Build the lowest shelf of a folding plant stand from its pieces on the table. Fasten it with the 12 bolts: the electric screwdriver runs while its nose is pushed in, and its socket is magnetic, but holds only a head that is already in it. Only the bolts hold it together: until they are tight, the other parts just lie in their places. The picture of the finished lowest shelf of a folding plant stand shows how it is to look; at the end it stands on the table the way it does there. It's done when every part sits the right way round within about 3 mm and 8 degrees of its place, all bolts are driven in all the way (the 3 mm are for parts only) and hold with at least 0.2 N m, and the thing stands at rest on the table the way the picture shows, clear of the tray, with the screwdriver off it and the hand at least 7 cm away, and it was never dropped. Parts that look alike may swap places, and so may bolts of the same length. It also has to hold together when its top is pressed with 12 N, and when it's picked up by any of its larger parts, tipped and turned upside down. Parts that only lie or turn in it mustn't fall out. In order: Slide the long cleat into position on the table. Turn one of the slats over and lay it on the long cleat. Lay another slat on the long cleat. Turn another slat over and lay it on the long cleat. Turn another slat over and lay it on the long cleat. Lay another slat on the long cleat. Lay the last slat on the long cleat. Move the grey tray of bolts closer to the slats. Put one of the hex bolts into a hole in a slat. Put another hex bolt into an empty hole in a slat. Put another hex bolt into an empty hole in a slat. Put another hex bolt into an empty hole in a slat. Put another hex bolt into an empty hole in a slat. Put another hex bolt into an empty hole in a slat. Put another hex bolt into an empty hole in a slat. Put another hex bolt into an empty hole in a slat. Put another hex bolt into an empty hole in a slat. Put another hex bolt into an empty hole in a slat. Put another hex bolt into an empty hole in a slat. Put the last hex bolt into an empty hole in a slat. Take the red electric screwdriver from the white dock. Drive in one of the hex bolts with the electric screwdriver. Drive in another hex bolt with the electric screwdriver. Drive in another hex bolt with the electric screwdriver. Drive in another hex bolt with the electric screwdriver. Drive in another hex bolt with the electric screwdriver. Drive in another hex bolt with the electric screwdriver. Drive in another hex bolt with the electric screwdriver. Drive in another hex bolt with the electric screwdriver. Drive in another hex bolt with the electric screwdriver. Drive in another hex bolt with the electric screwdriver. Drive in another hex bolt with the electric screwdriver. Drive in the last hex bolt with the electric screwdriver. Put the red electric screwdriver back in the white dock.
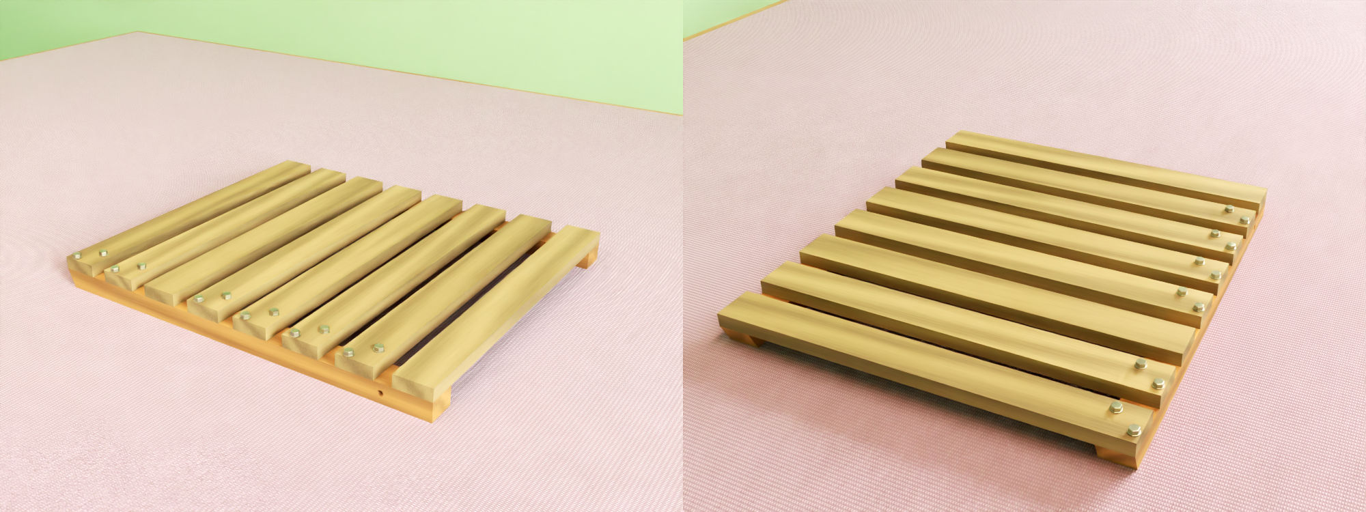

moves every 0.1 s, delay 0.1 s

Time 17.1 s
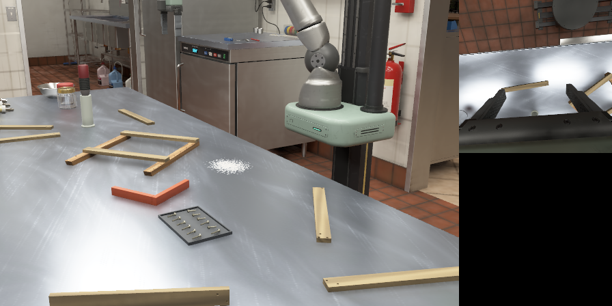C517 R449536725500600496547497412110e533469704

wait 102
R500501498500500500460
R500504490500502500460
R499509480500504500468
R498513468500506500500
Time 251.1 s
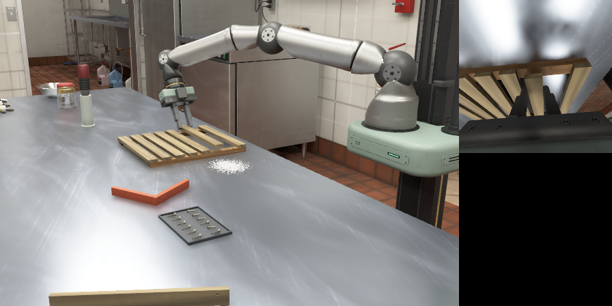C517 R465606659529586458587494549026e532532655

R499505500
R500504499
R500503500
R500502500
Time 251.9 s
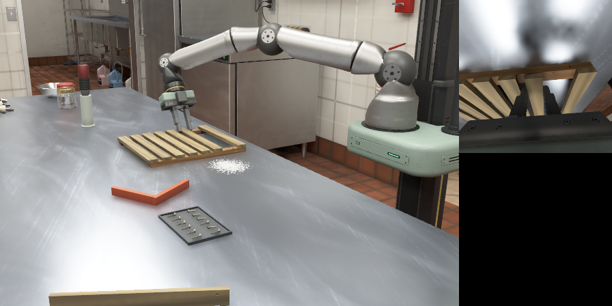C517 R465609658528586457588495548026e532533655

hold
hold
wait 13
R500501500501500500515
hold
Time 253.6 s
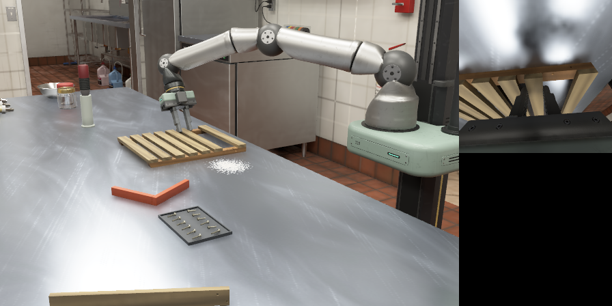C517 R465609658528586457587495548026e532534655

R499501499500500500487
hold
hold
hold
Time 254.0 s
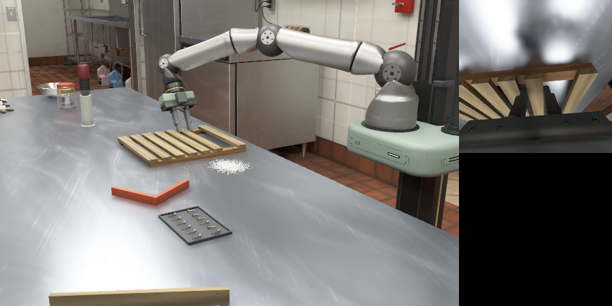C517 R465609658529586457587495548027e532534655

R500499500
hold
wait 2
R500500500500500500505
hold
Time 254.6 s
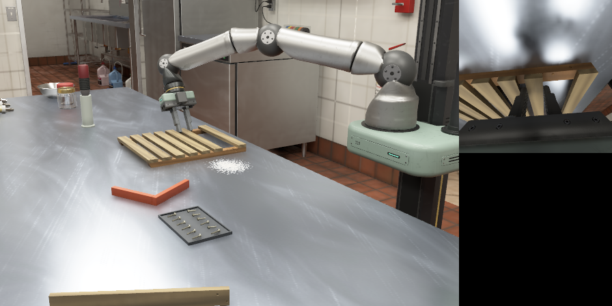C517 R465609658529586457587495548027e532534655

hold
R500495500500500500497
R499488500
R499481500
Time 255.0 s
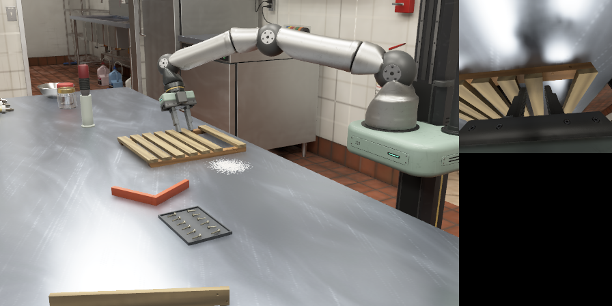C517 R465608658529586457587495548029e532533655

R500476499
R501476499
R500480499
R499488500
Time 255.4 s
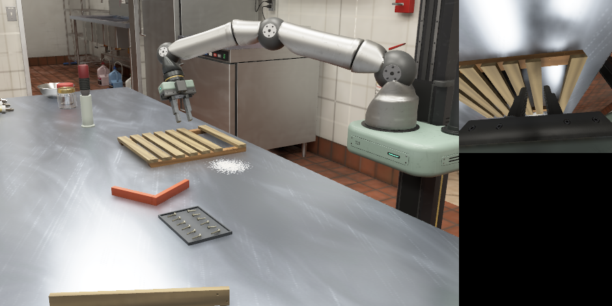C517 R465599658528586457587495548029e533528655

R500495500
hold
R500500500
hold
hold
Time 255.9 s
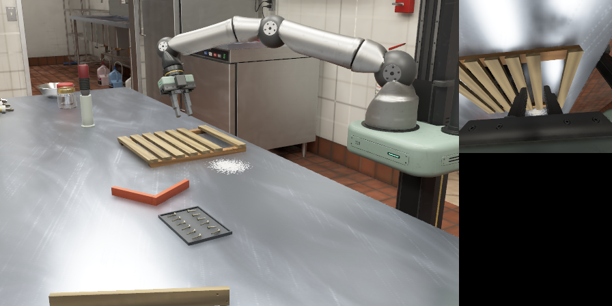C517 R465595658529586457587495548029e533527654

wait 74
B500504500
B500512500
B500522500
B500531500
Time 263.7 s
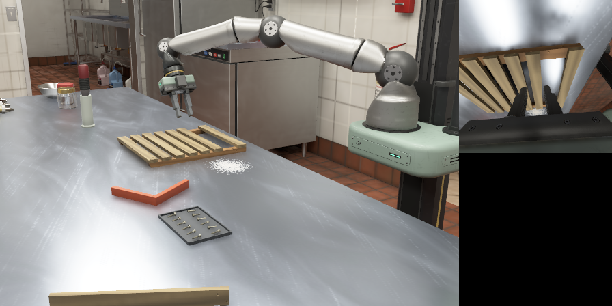C517 R466596656529586457587495548029e534527652

B500538500
B500545500
B500551500
B499557500
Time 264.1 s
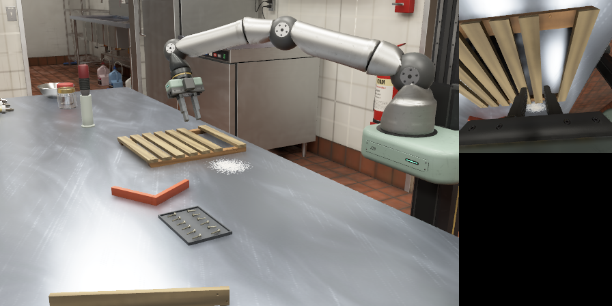C517 R474596642529586457587495548029e542527638

B499561500
B500564500
B500567500
B500568500
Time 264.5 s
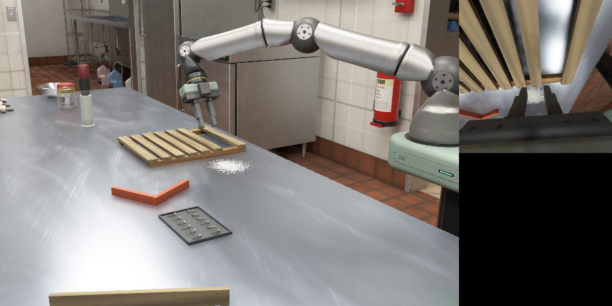C517 R487596619529586457587495548029e555527615

B500568500
B499567500
B499565500
B500561500
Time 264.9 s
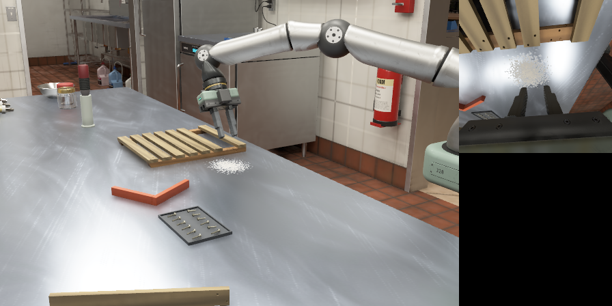C517 R500596596529586457587495548029e571527589

B500557500
B500552500
B500546500
B500538499
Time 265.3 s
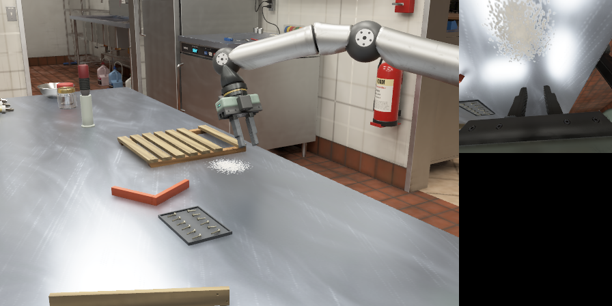C517 R515595570529586457587495548029e583527566

B500530499
B500523500
B500514501
B500505500
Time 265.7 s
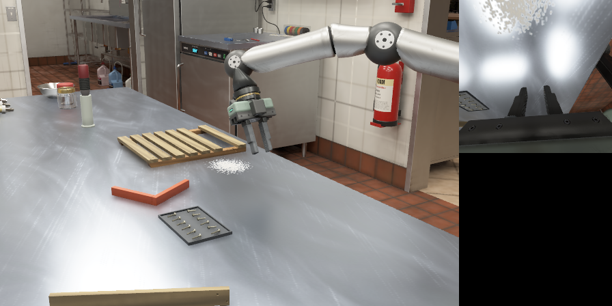C517 R522595558528586457587495548029e591527554

hold
hold
hold
hold
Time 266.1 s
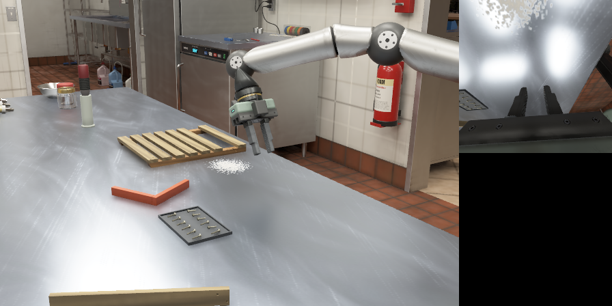C517 R523595557528586457587495548029e591527553

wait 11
R500500498500501500519
R498501489500504500500
R496501479499508500500
R493501469499513500500
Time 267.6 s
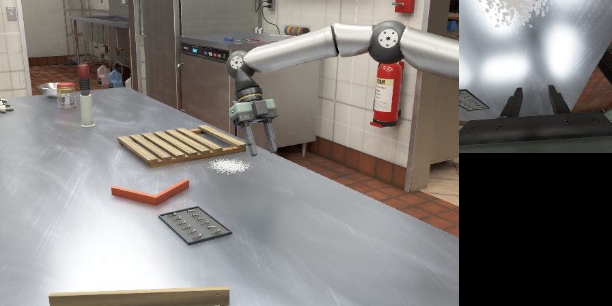C517 R523596555527586456589495546048e591526553

R492500463499517499500
R491500459498518499500
R490501459498518500500
R490501458499518500500
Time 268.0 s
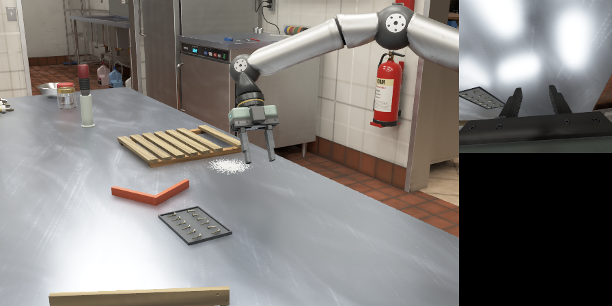C517 R520596538517584449597495524048e593517549

R490501458499518500500
R490501459498518501500
R490501459498518501500
R491500460498518500500
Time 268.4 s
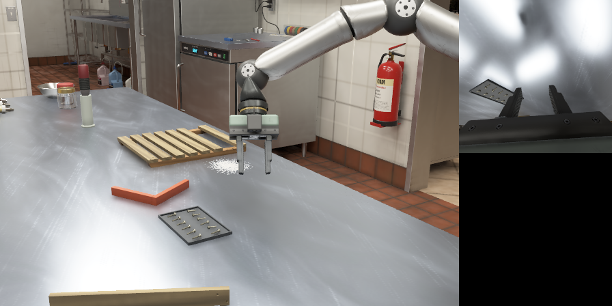C517 R516597519502583445600495496048e595508544

R491501460498517500500
R490501460499518501500
R490502459499518501500
R491501459499518501500
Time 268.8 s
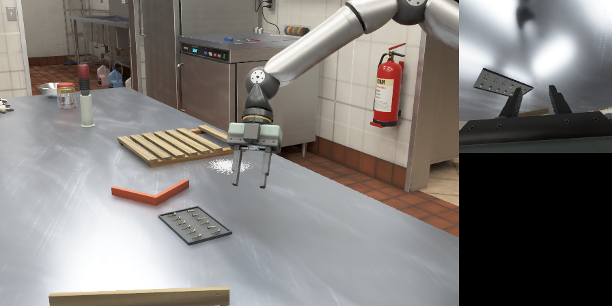C517 R512597500486582444595495469048e596503536

R491502459499518501500
R491502459498518501500
R491503460498518501500
R490502460499518501500
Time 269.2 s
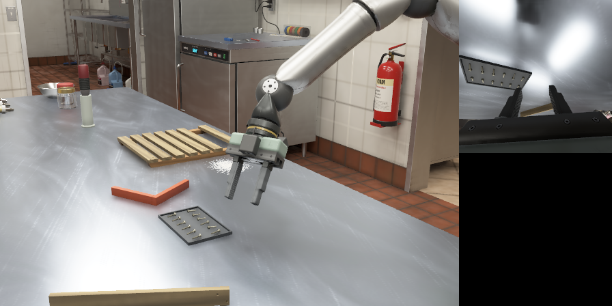C517 R508598480470580448583495444048e596499525

R490501457499517501500
R490501458499518502500
R489501459500518502500
R488500459500518501500
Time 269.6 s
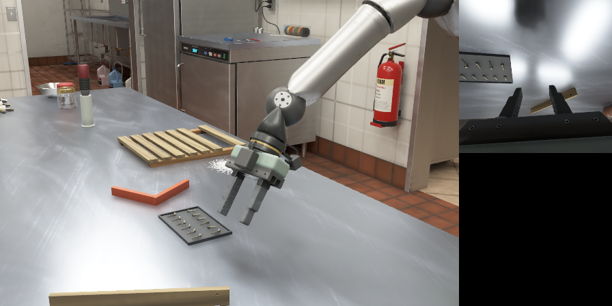C517 R503599461456579457565495424048e597498507

R489501459499518501500
R489501460500518502500
R490502460500518502500
R491503459500518502500
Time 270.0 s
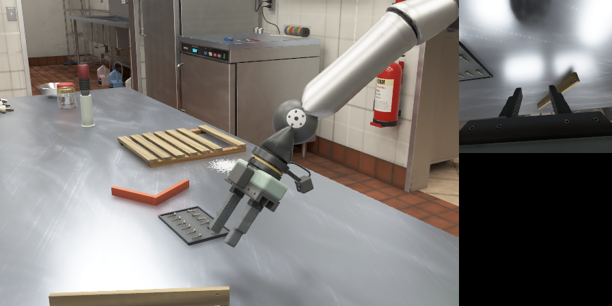C517 R497600442445578470542495409048e601503480

R490503461500518502500
R491503461500517502500
R492502464500516502500
R495502472500513501500
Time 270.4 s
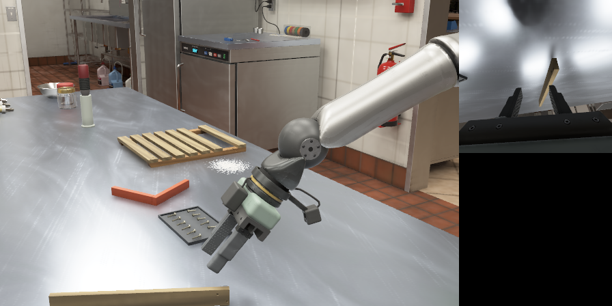C517 R492601424437576485516495401048e609521454

R497502482500509501500
R498501492
hold
hold
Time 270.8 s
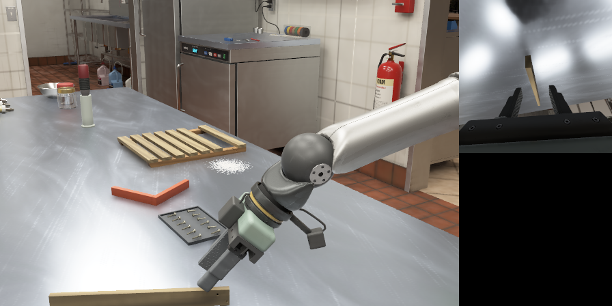C517 R490601415434575494502495400048e610534448

hold
hold
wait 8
R498500501500500500505
R491501504500499500500
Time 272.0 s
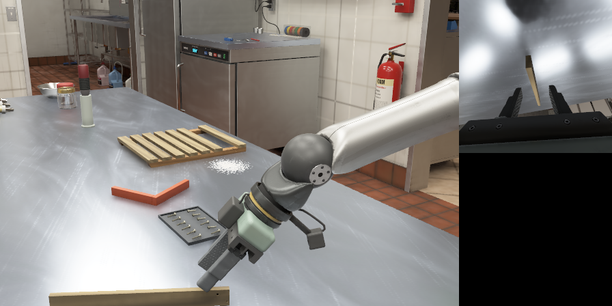C517 R490601415434575494503495400048e610534448

R484503507
R479504508500498500497
R479506508
R485512505500498500500
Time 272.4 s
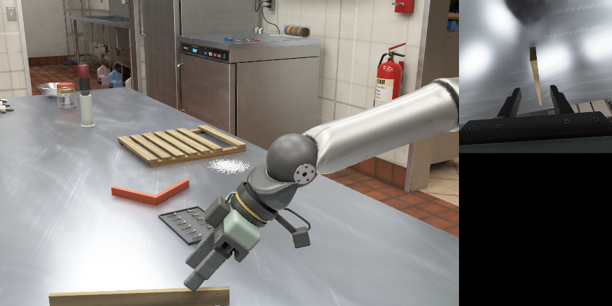C517 R484602417435575493504495400050e604539453

R493515502
R498510503
R499505507
R500501507
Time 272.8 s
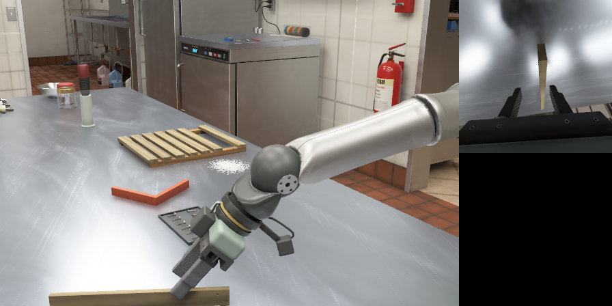C517 R480607419435575492506495400050e599545458

R500500507
R500499506
R499499506
R500497505
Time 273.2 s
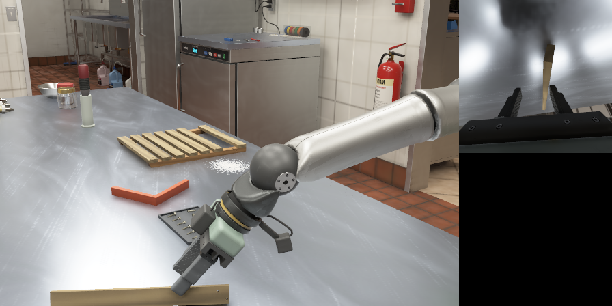C517 R480607422435575492506495400050e600542458

R501494503
R503491500
R508490497
R517492494
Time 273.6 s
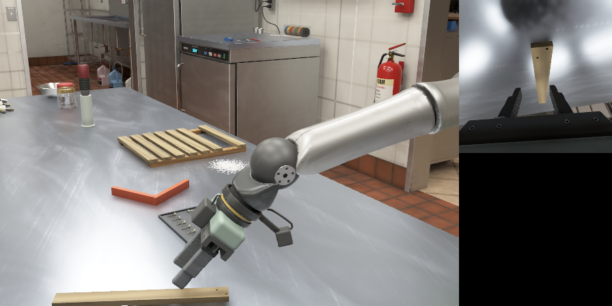C517 R480605424435575492506495400050e601539457

R523495493e522479480
R522497495
R516498497
hold
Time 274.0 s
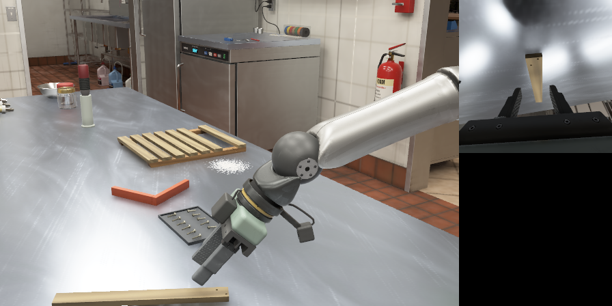C517 R489603421435575492506495400050e609530450

R502500499
hold
hold
hold
hold
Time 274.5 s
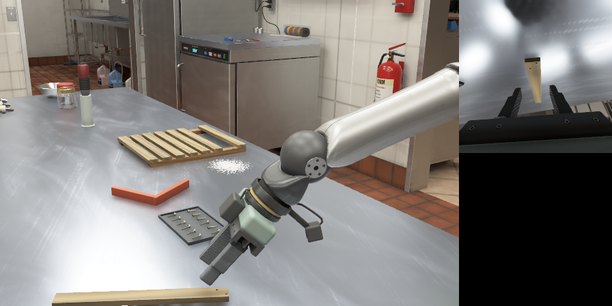C517 R491602421435575492506495400050e610529449

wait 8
R500506500
R500515500
R499519500
R499518500
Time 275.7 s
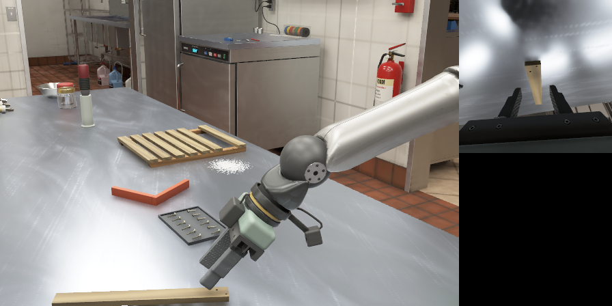C517 R490605421435575492506495400050e610530449

R500514500
R500510500
R500506501
hold
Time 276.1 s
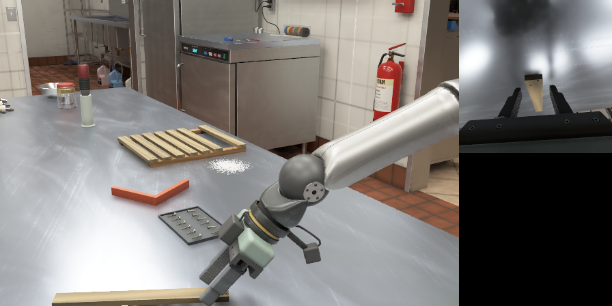C517 R490612421435575492506495400050e609534449

hold
hold
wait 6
R500500500500500500460
R500500500500500500460
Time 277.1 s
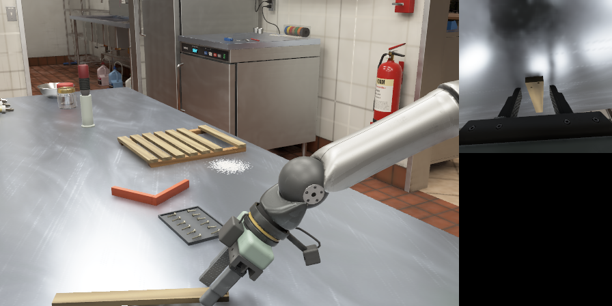C517 R490612421435575492506495400050e609534449

R500500500500500500468
R500500500
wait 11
R500499500
R501491500
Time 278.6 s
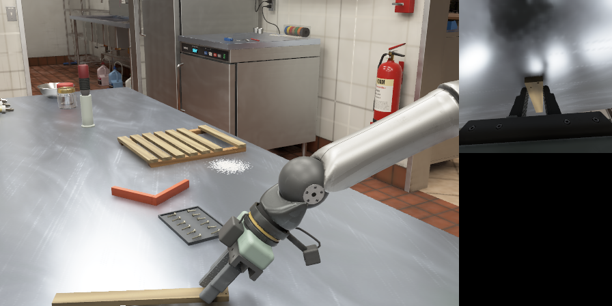C517 R490612421435575492506495400026e609534449

R501482502
R501477512500502500500
R501477526500505500500
R501480539500507500500
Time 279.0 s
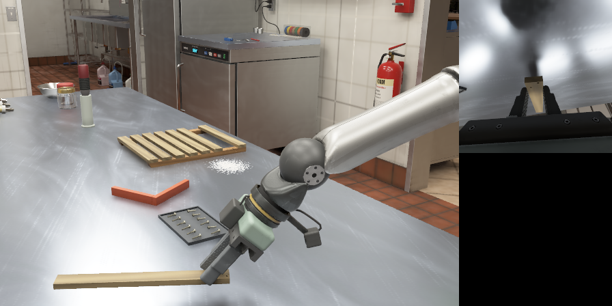C517 R491604425435575494504495400026e610529449

R501486548500508500500
R501493554501509500500
R502497555501509500500
R503500555500509500500
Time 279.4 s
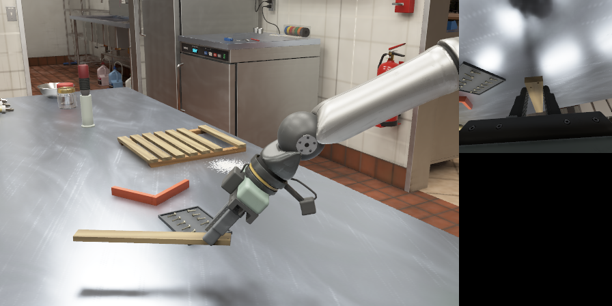C517 R491599446434575502491495400026e611519453

R503501555500509500500e496489511
R502501554500509500500
R501500553500509500500
R501500552500509500500
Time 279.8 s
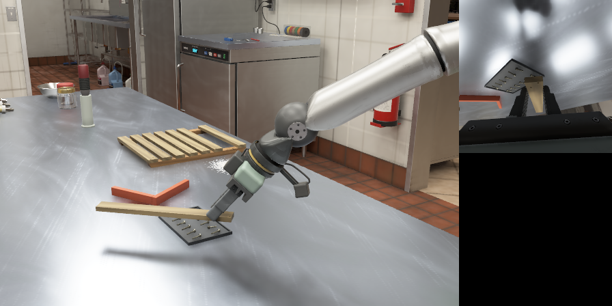C517 R491599470435575511478495403026e609513459

R501501551500509500500
R501501552501509500500
R502500553501509500500
R502499553500509500500
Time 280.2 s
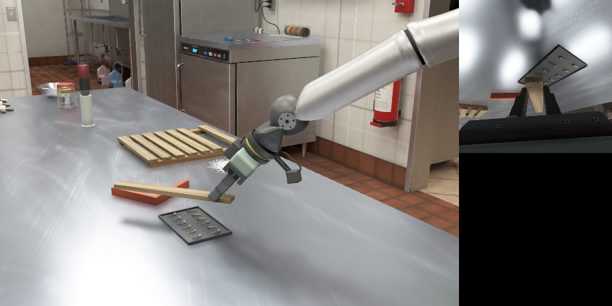C517 R491600494437575520465495407026e605510466

R502498554500509500500
R502498554500509500500
R501498553500509500500
R501498553500508500500e489504519
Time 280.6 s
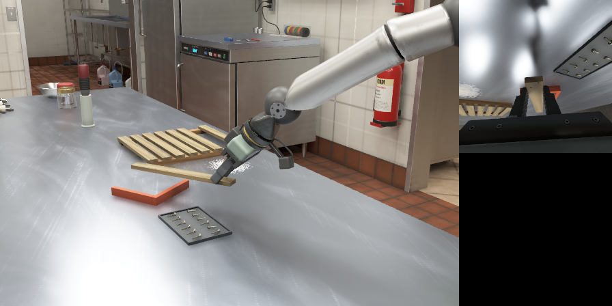C517 R491599518441576528452495412026e600509474

R501499552500508500500
R501500553500509501500
R501500553500509501500
R501500554500509500500
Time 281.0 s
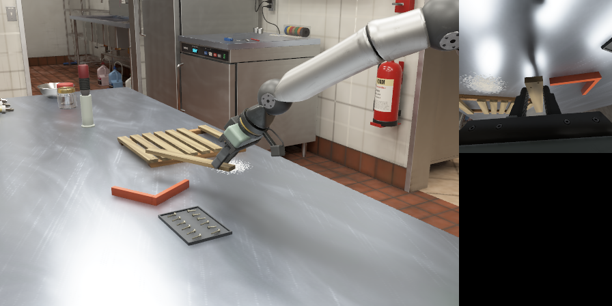C517 R491599541445575535441495419026e595511483

R500500556501509500500
R500500556501508500500
R502498554500508500500
R503498553500509500500
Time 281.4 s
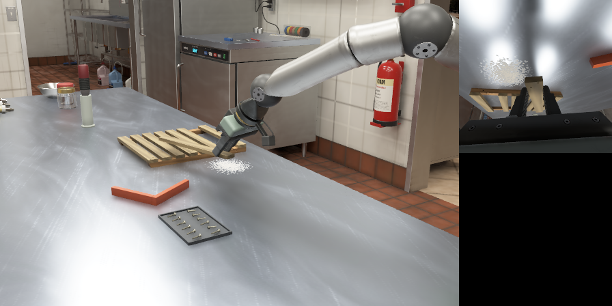C517 R491599566450575543431495428026e589516495

R502500552500509501500
R502500552500509501500
R502500553500509500500
R501500552501508500500
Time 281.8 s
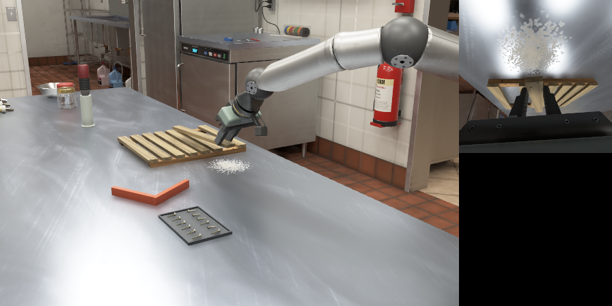C517 R492598590457576549421495439026e585522508

R500500550501508501500
R500500544500507501500
R501501536500506500500
R501505524
